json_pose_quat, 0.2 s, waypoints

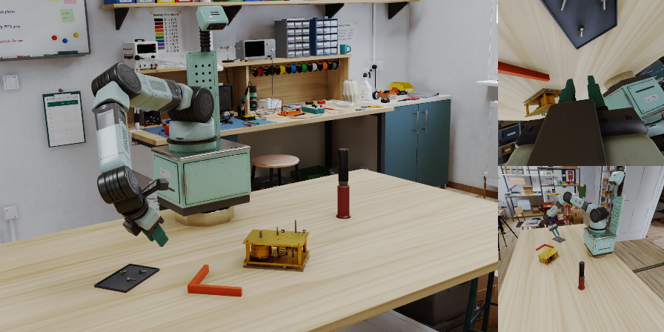R 345 -320 99, -33 53 -78, -94 -29 20, 27. Camera 1735 -913 624, -82 52 -23, 54 84 -4
{"arm": {"position": [0.345, -0.320, 0.099], "rotation": [0.113, -0.739, 0.585, 0.313], "gripper": 0.027}}

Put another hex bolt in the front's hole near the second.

{"arm": {"position": [0.334, -0.355, 0.077], "rotation": [0.186, -0.728, 0.580, 0.313], "gripper": 0.024}}
